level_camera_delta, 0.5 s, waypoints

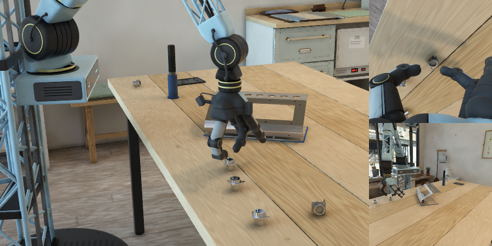R 105 529 1366, 0 100 -1, 60 1 80, 42, tips 0 -34 158, 30 124 157, 0 32 160, -30 124 157. Camera 579, -1 31 95, 100 3 0

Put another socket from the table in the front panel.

R502518506501433500501t500500501i500500500m500501500r500499500
